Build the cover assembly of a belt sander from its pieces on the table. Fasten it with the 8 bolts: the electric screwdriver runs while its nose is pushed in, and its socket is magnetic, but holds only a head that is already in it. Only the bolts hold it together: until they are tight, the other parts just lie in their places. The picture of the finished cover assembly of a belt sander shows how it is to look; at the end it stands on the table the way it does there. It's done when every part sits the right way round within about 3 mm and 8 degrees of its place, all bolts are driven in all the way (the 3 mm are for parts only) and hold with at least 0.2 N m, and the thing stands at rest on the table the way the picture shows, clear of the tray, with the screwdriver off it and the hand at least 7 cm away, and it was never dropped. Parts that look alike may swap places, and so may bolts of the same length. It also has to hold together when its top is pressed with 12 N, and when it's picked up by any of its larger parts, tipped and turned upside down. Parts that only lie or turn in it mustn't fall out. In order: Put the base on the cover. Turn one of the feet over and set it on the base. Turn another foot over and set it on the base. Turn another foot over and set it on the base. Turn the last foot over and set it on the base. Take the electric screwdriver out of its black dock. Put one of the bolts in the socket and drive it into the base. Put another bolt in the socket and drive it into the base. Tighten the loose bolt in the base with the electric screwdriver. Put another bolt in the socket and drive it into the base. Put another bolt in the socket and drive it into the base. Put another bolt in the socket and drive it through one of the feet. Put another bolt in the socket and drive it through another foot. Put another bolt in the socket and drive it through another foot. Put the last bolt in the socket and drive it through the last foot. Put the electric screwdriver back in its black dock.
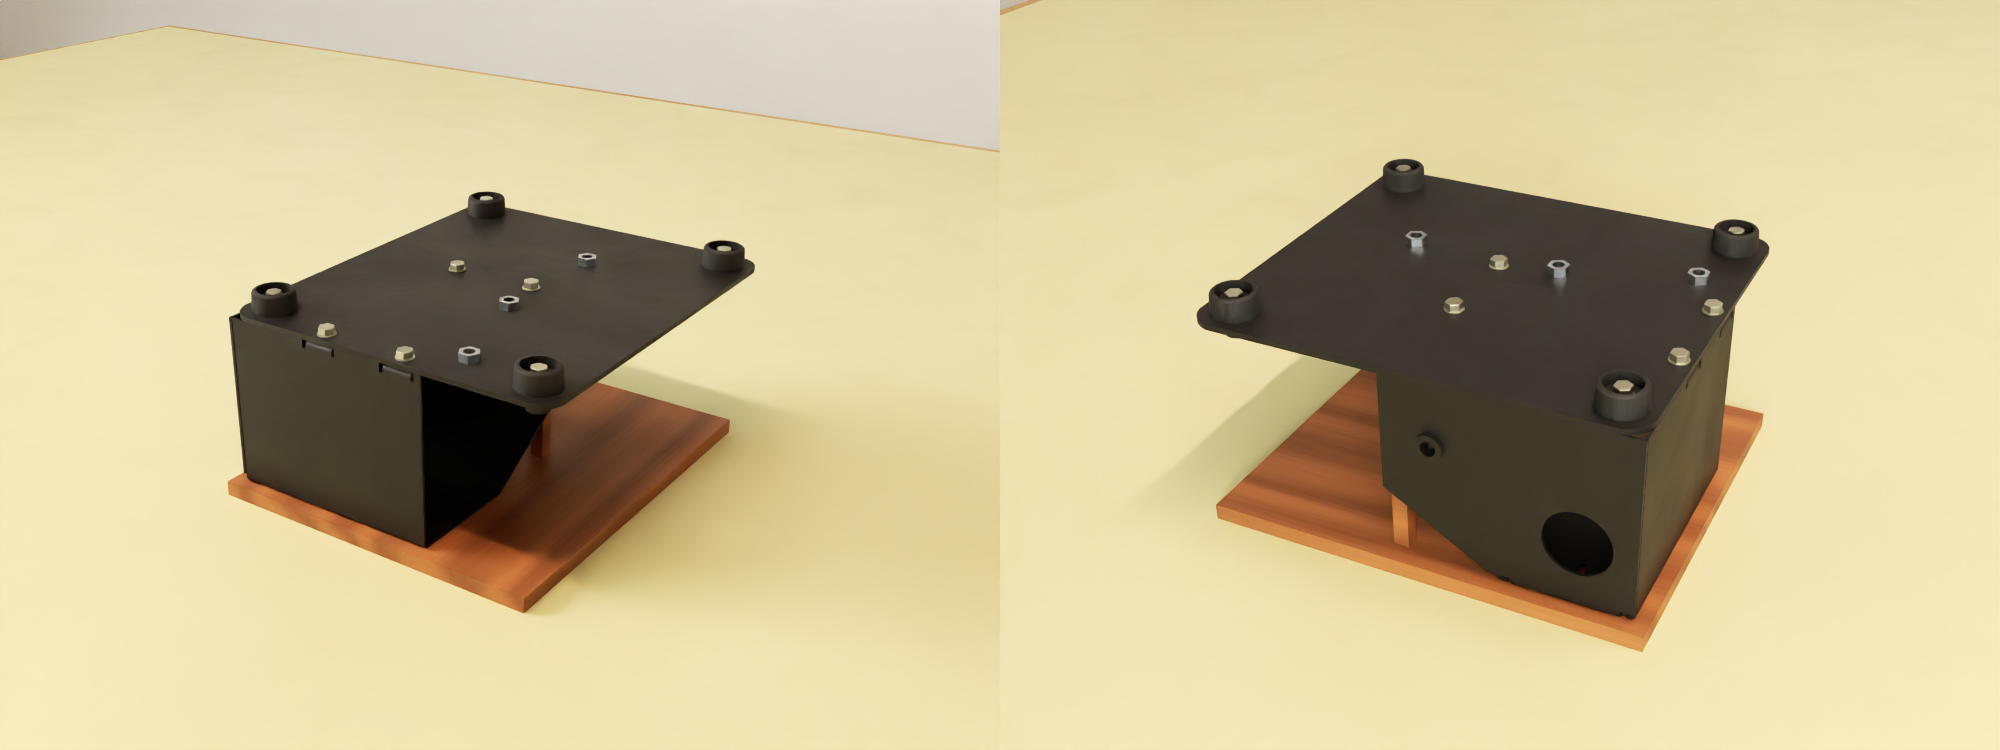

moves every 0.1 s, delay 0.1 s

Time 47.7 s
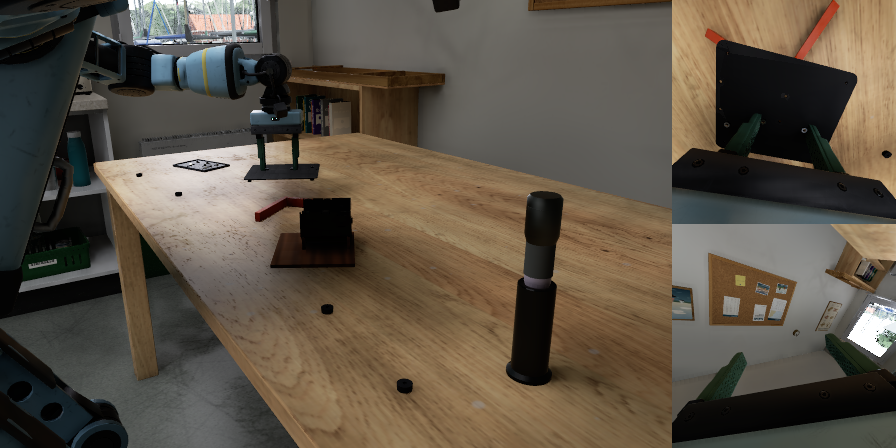C518 R533463427537481591434564540110e475487311 L466571566500600501400500501063e390515566

R465475506502496447500e507518506
R461481505503497447500 Le500498499
R458489505504497448500e509516508
R457499506504497448500
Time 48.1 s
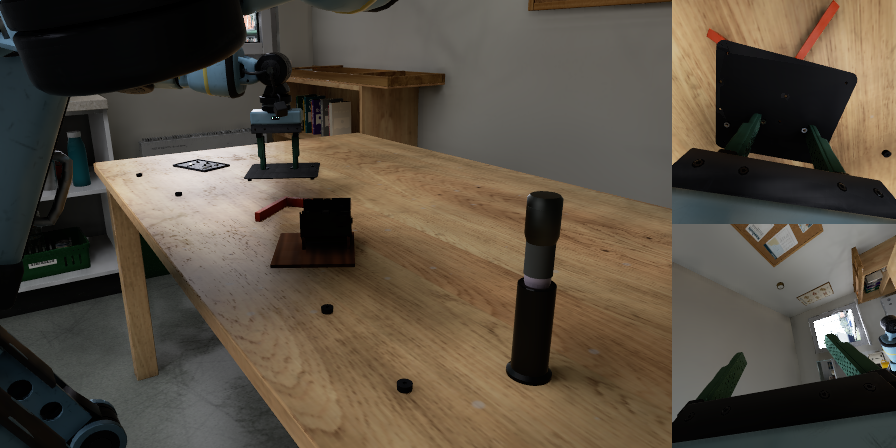C518 R516453430506460591498592540110e479495314 L467571566500600501400500501063e390515565

R454500506505497447500e510512510
R455510506505496449500
R457517505506495449500
R461524505506494450500e512511514
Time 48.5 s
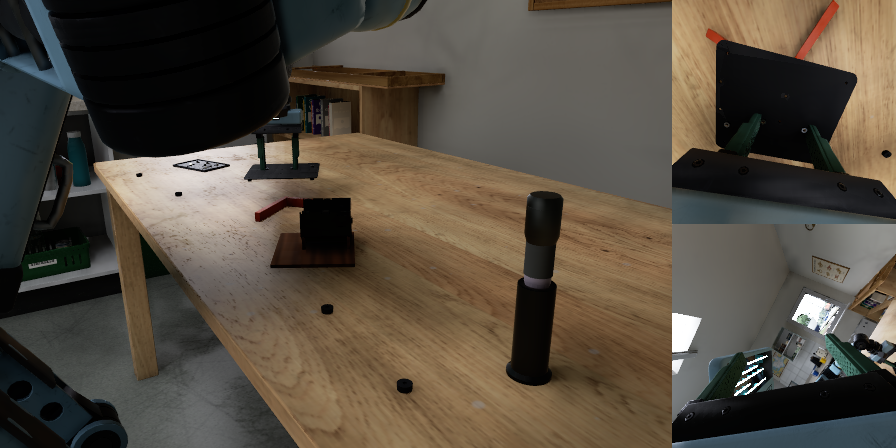C518 R496455433469464588561563548110e483501319 L466571566500600501400500501063e390514565

R464529505506493451500
R468534504507492452500e513507514
R474538504507490453500
R480538503506489455500e513504516
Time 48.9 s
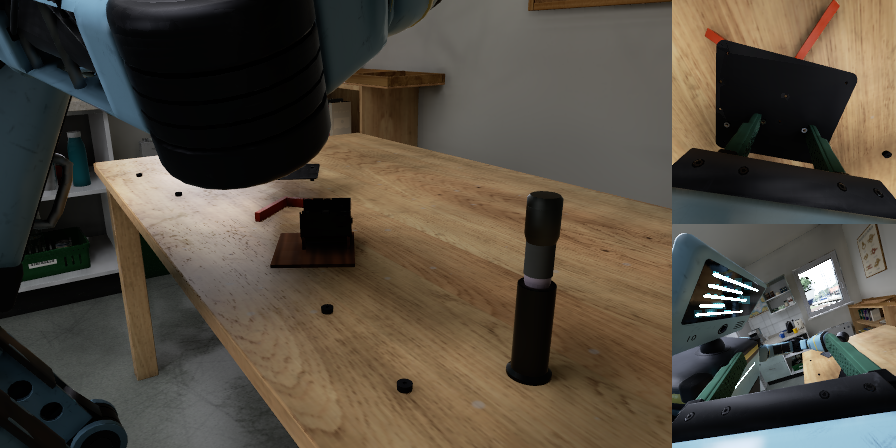C518 R481469435441490580581501559110e489505326 L466571566500600501400500502063e390515566

R486539502505489457500
R491541501505488458500e511501515
R497541501504487460500
R503537500503487462500e512500516
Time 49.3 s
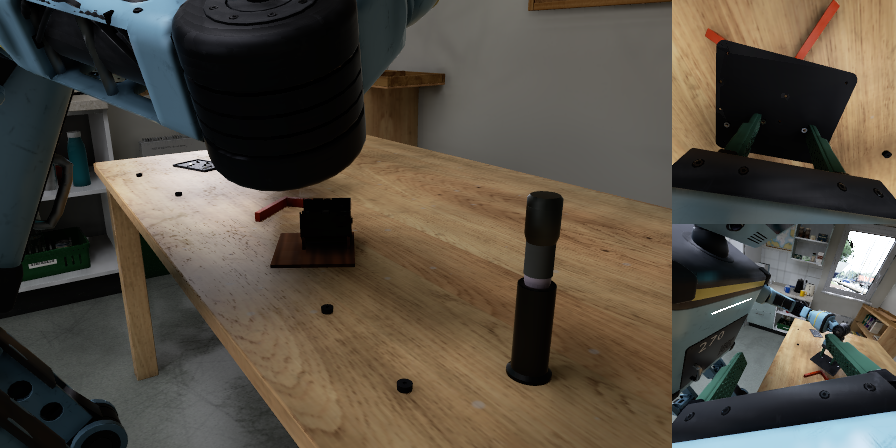C518 R476487436433526569552450569110e494506332 L466571566500600501400500502063e390515565

R508535500501486464500
R511532500500486466500e510497516
R514528499500486468500
R517525498499487470500
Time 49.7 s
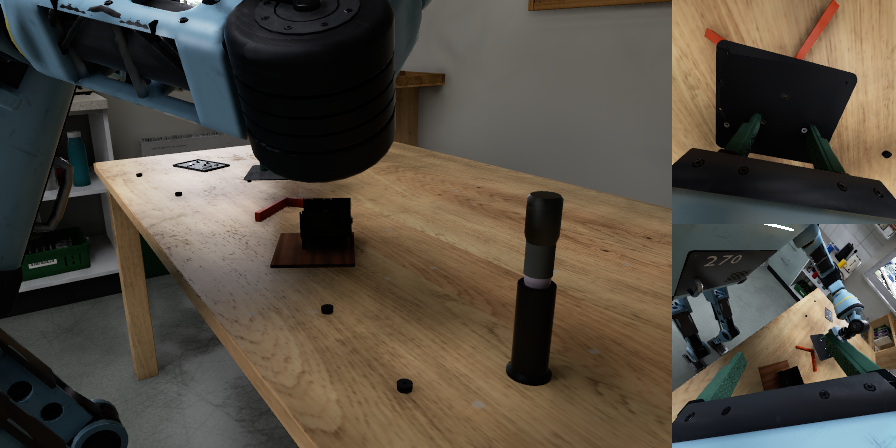C518 R480501436443559557504433574110e498505339 L467570566500600501400500501063e390514565

R518523498497488473500
R519517498497488475500
R520514498496488477500
R520511498496489478500
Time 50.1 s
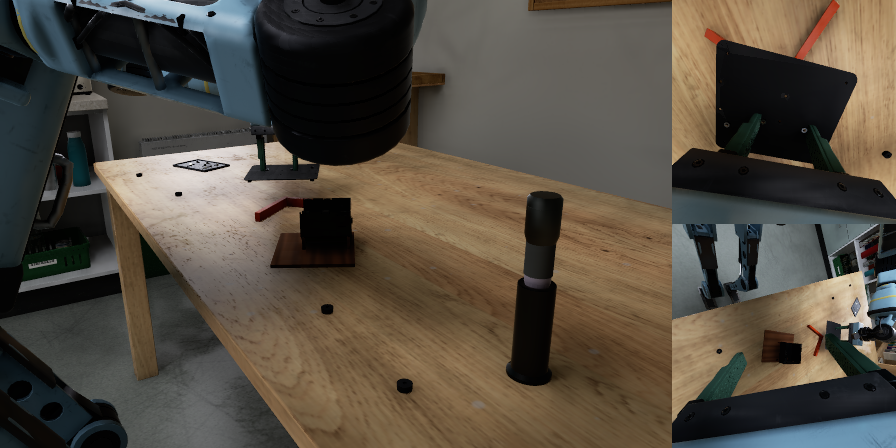C518 R489511435462581545463442573110e502504345 L466571566500600501400500501063e390514565

R519509498496491480500
R518506498496492483500
R516504497496492485500
R515503497496493486500
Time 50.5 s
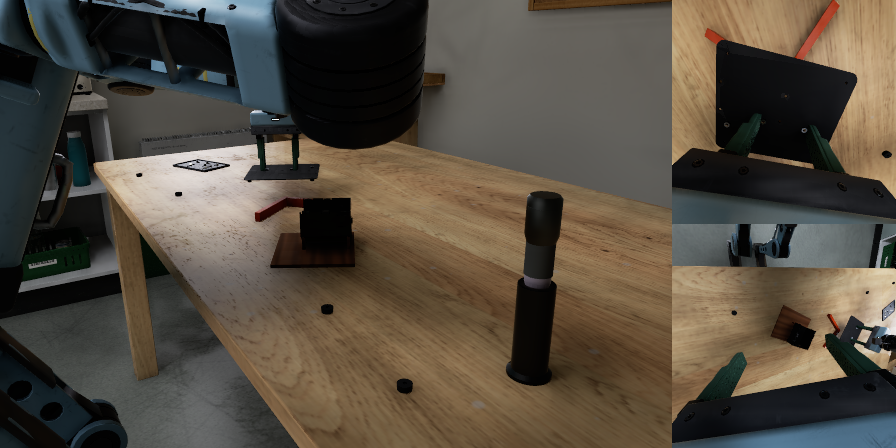C518 R497514434481592535439461569110e504502349 L466571566500600501400500501063e390514565

R513501498496495488500
R511500499496496491500
R509500499497496493500
R507500498498497494500
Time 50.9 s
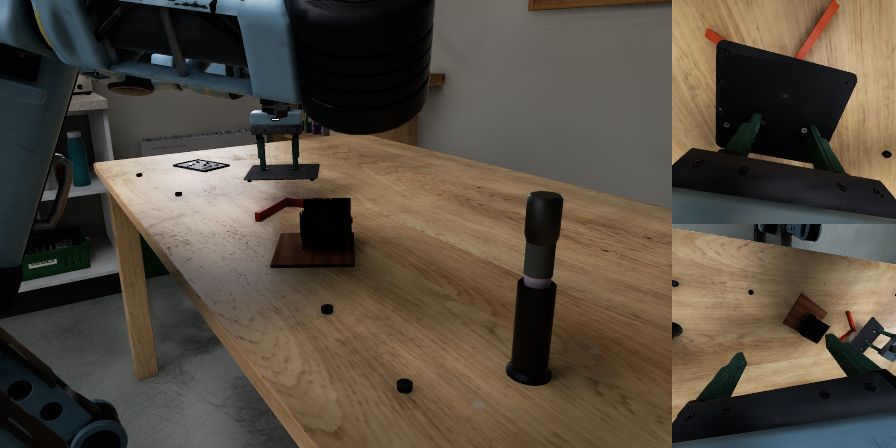C518 R502515434494596528428476566110e505500352 L466571566500600501400500501063e390514565

R505499499498498495500
hold
R501500500
hold
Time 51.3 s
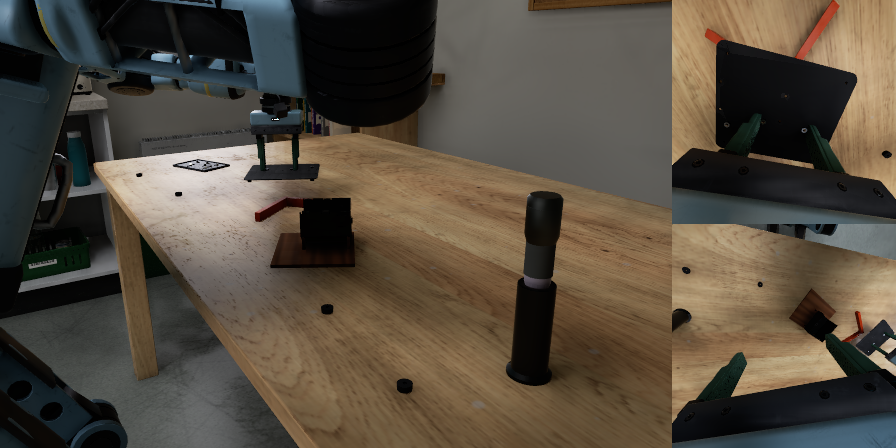C518 R504515433498597526425481564110e505500352 L466571566500600501400500501063e390514565

hold
hold
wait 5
R499503500500500500460
R499509500500500500460e498496493
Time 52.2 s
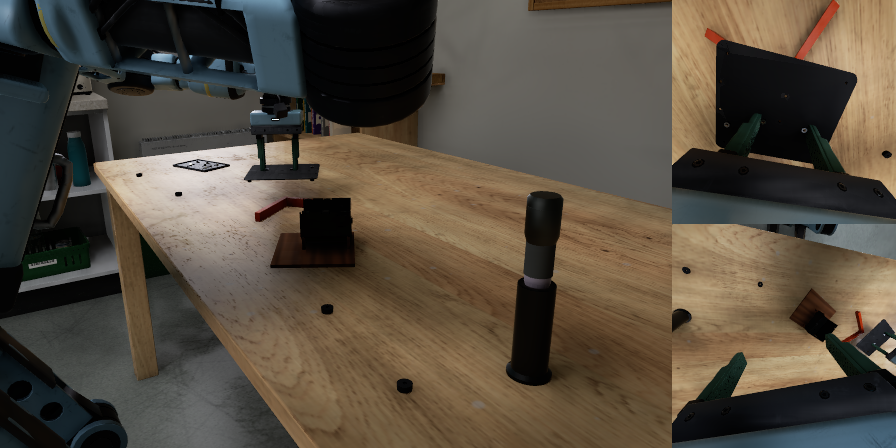C518 R504515433498597526426481564110e505500352 L466571566500600501400500501063e390514565

R500519499500500500460
R500531499
R499542500e493514487
R500548500500500500460
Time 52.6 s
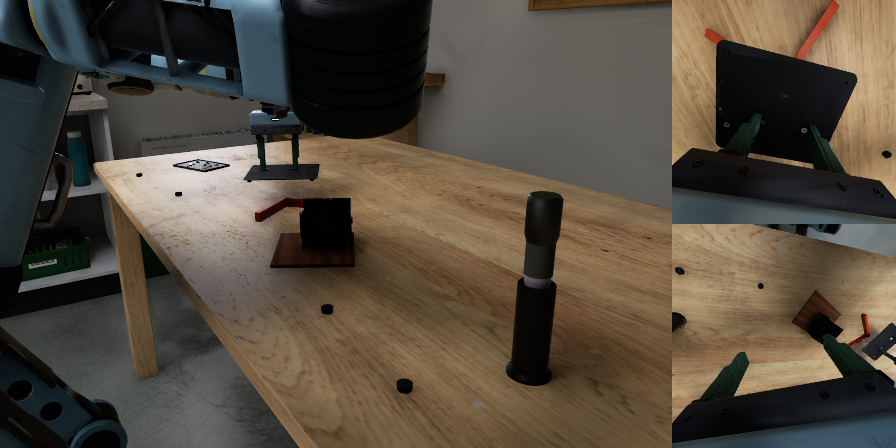C518 R504528433498597526426481564089e503503348 L466571566500600501400500502063e390514565

R500550499500500500460
R500546499501500499460
R500537500501500499470
R500525500500500500500
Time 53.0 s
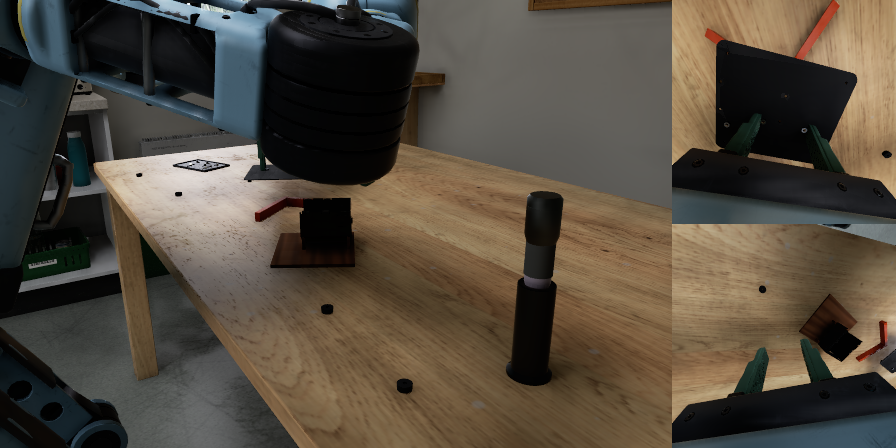C518 R504548433498596526425481564031e499510344 L467571566500600501400500501063e390514565

R500515500
hold
hold
hold
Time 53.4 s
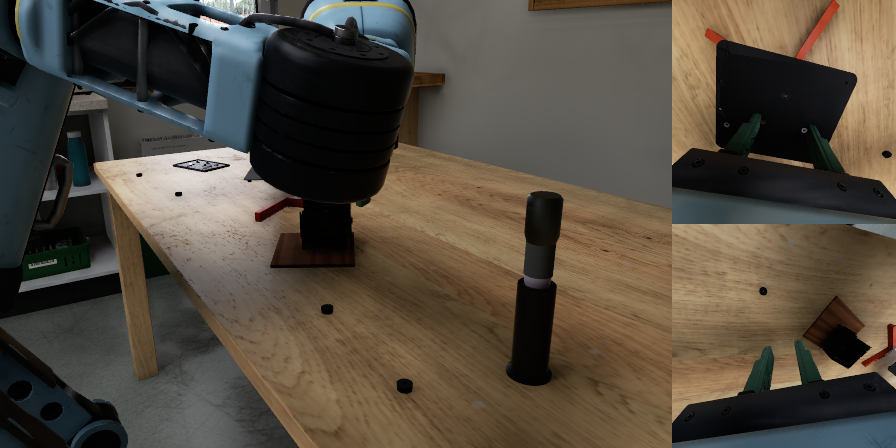C518 R504552433498597526426481564030e499512343 L466571566500600501400500501063e390514565

hold
R500500500
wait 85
L500498499
L501496495500497500500
L502492489500494500500
L505487479500490500500
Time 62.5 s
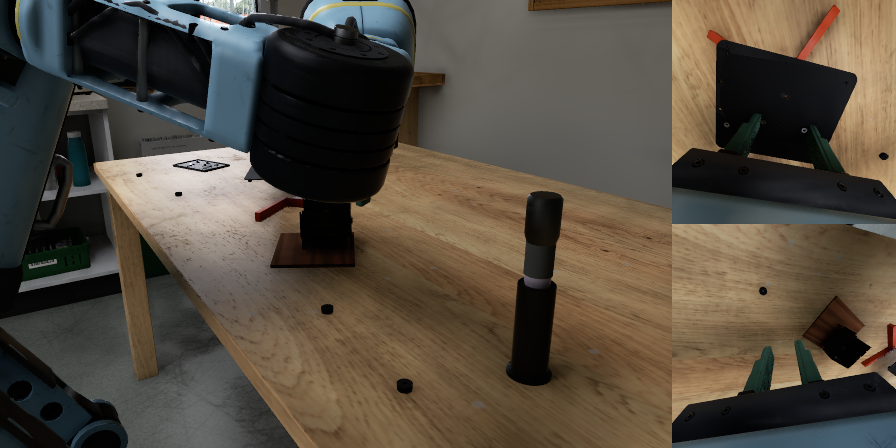C518 R504552434498597526426481564030e499512344 L467569563500600501400500497063e390514565

L507484470499485500500
L508484462499481500500
L509486457500478500500
L510489454500477500500
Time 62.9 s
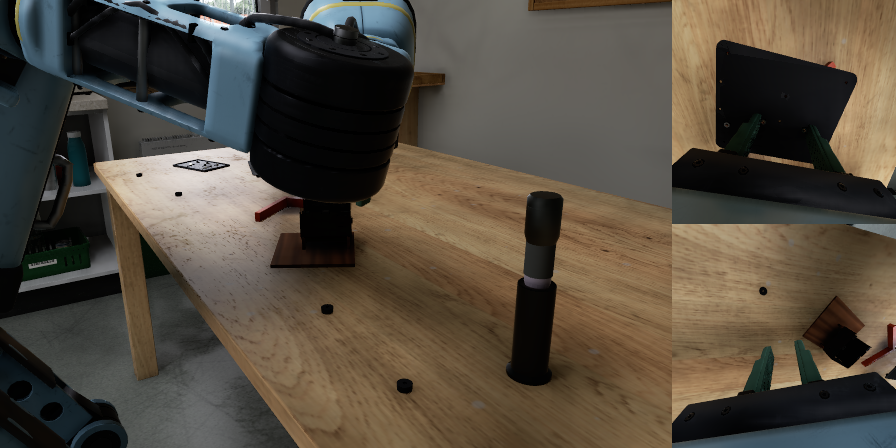C518 R504552433498597526426481564030e499512344 L470563548500600501405500469063e396515563

L510492453499476499500
L510496454499476499500
L510498454499476500500
L510498453499476500500e525504484
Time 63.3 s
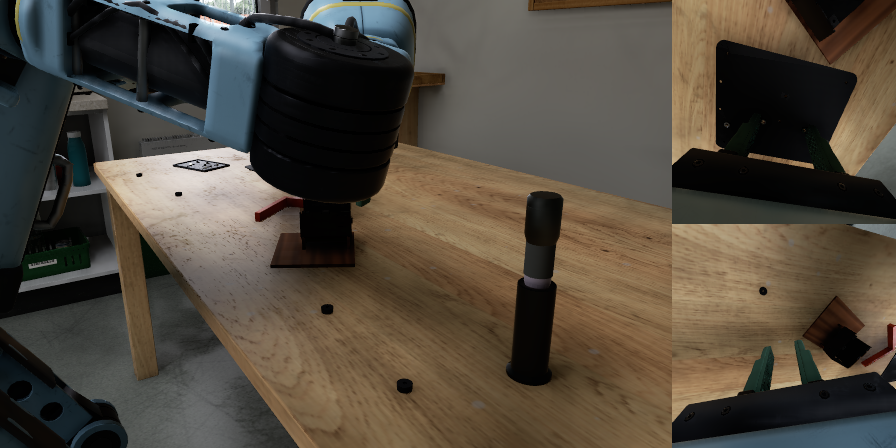C518 R504552433498597526426481564030e499512344 L475561527500600500422500437063e405519557

L510498452500476500500e525500484
L509499452500475500500e526496484
L509499453499475500500e526496482
L509499453499476499500e525499479
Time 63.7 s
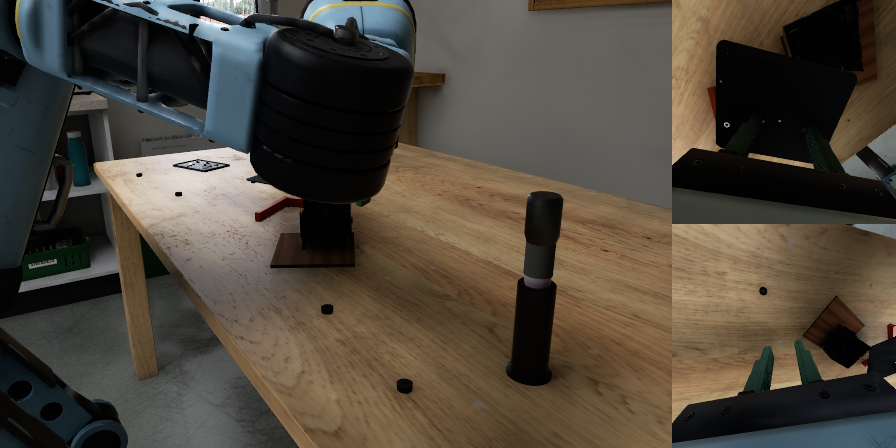C518 R504552433498597526426481564030e499512344 L479561506500600500451500413063e416518549

L509500453500476499500e526496478
L509500454500476500500
L509499458499478500500
L507502466499483499500
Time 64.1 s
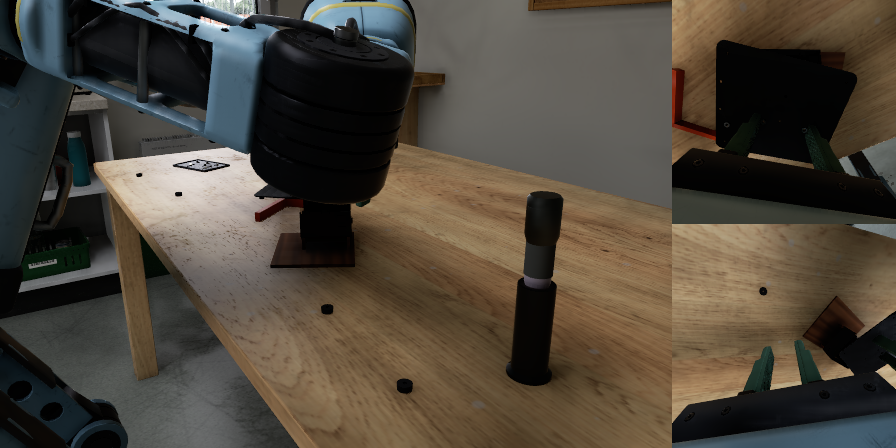C518 R504552433498597526426481564030e499512344 L483562487500600500484500401063e427519538

L505505475500487499500
L503508485500492500500
L501509494500497500500
L500507498
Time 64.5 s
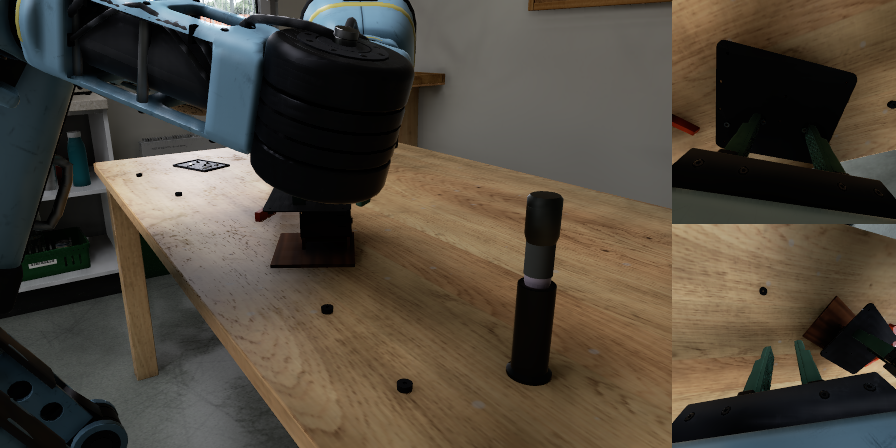C518 R504552433498597526426481564030e499512344 L484565479500600500498500400063e430521532

L499504500
L500502500
L500500500
L500499500500499500500
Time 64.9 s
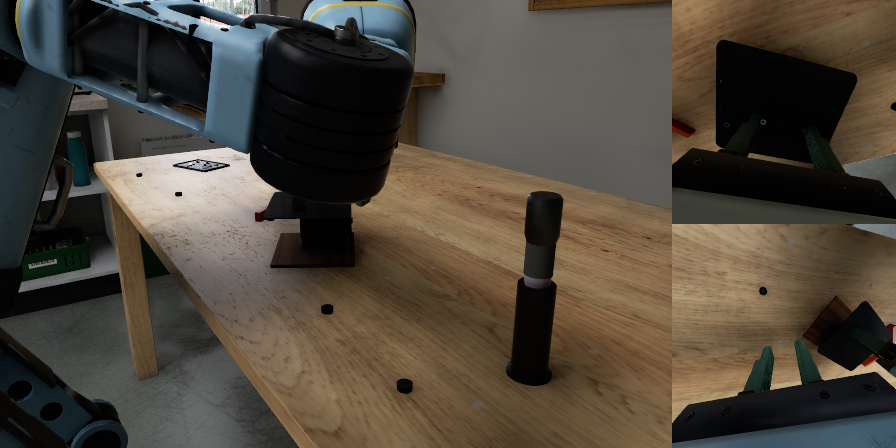C518 R504552433498597526426481564030e499512344 L484567479500600500498500400063e429522532

hold
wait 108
L500499499
L500500499500500499500
L501502499501501499500
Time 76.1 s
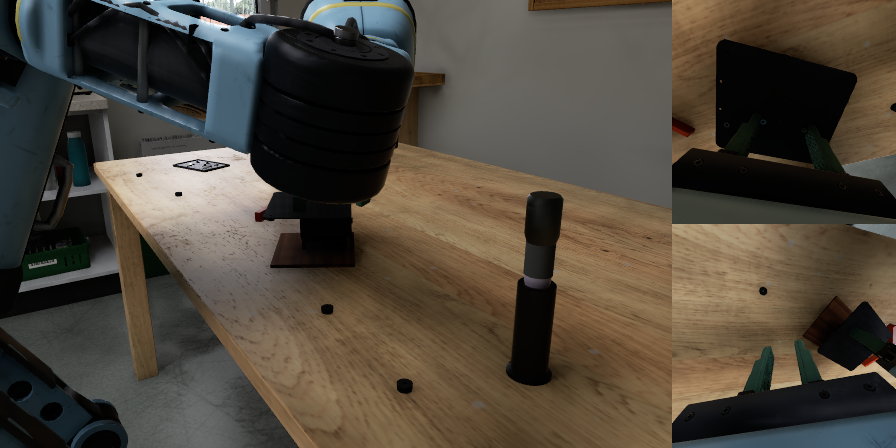C518 R504552433498597526426481564030e499512344 L484567479500600500498500400063e429522532

L501503500501501499500
L501503500
L500502500
L500501500
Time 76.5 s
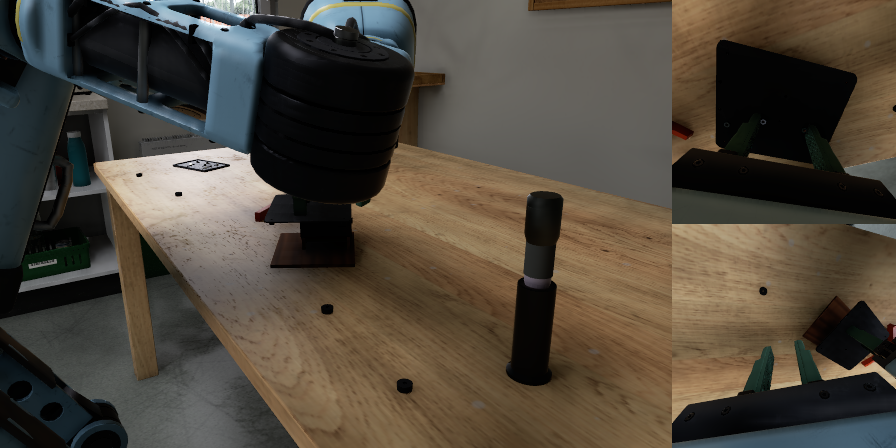C518 R504552433498597526426481564030e499512344 L484569479501600501498501400063e429523532

L500501500
L500501500
L500501500
hold
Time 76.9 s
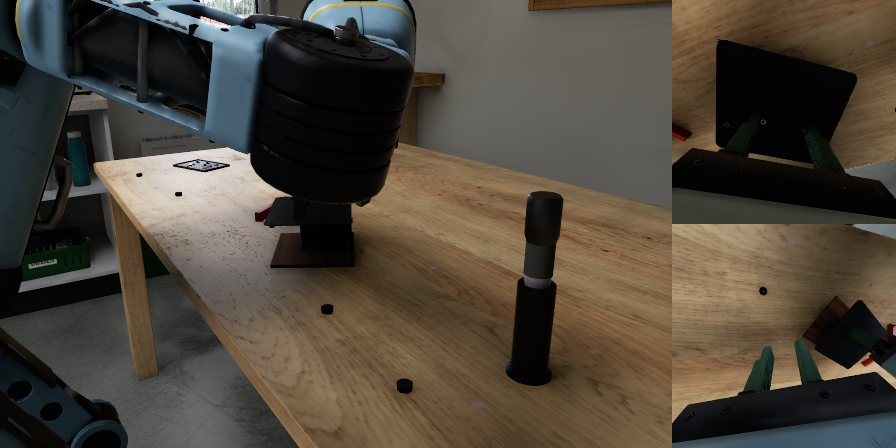C518 R504552433498597526426481564030e499512344 L484570479501600501498501400063e429523532

hold
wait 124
L500501500500500500514
hold
hold
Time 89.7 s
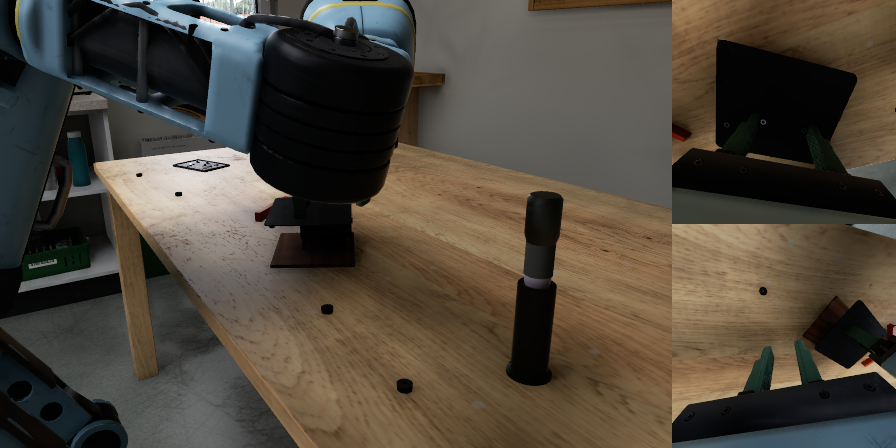C518 R504552433498597526426481564030e499512344 L484570479501600501498501400077e429523532

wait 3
L499500500
L499497500
L500492500
L500485501
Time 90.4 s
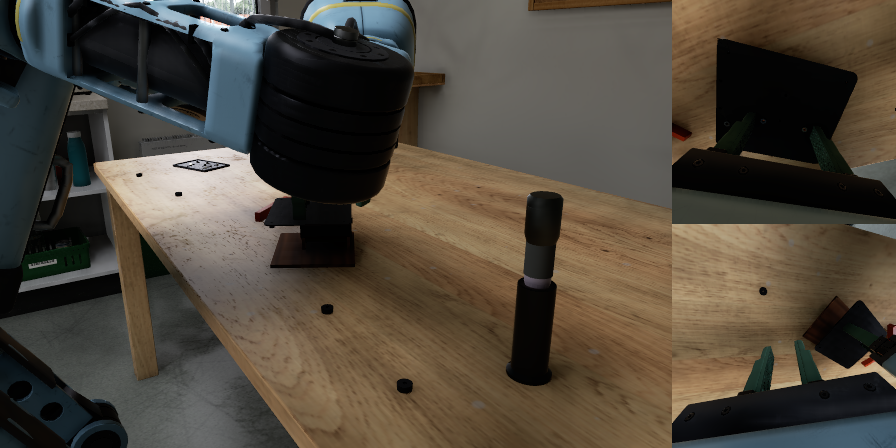C518 R504552433498597526426481564030e499512344 L484569479501600501498501400077e429522532

L498481503
L493482509e498484514
L486486517500500500460e492482523
L480492526500500500460
